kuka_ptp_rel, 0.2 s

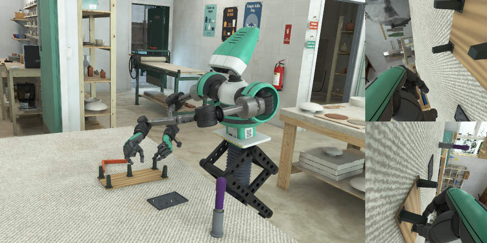R joints 45 61 -74 126 1 -25 -9, 459 -70 61, 82 4 -57, -2 100 4, 6, tips 15 34 125, 15 64 125, 6 45 62, -10 43 56, -22 42 51. L joints 89 -2 -102 56 32 -98 44, 623 75 123, -3 82 -58, -100 -2 2, 20, tips 15 -23 125, 15 -71 126, 6 -44 74, -10 -40 66, -21 -39 60. Torso joints 230. Base. Camera 1157 1402 686, -48 -84 -25, -87 49 5

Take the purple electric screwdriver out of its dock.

R: GRIP(11.7)
R: SET_thumb({thumb_x -0.1, thumb_y -4.3, thumb_z 0.0})
R: SET_middle({middle_x 0.0, middle_y -1.1, middle_z 4.5})
R: SET_ring({ring_x 0.2, ring_y -0.6, ring_z 5.3})
R: SET_little({little_x -0.6, little_y -0.9, little_z 3.1})
L: GRIP(19.5)
